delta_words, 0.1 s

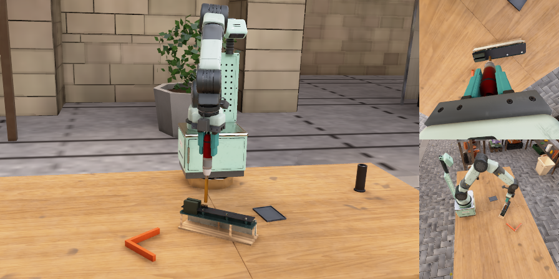R 8 414 1393, 2 100 9, 91 2 -41, 30. Camera 693, 1 26 97, 100 -3 0

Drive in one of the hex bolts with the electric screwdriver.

R right 4 up 5 tipaway 0 close 30
